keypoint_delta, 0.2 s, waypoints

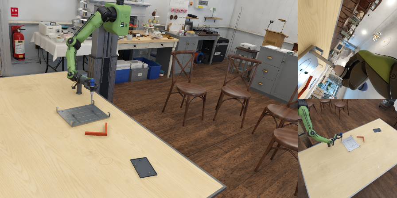R -298 757 1765, 41 5 -91, 91 -2 41, 24, tips 15 27 124, 24 66 125, 6 66 124, -10 43 56. Base. Camera 1657, 6 40 91, 99 -15 0

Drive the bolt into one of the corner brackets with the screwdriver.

R497503500514500507487501495t505538484i498481493m500482492r500500500 B500500500
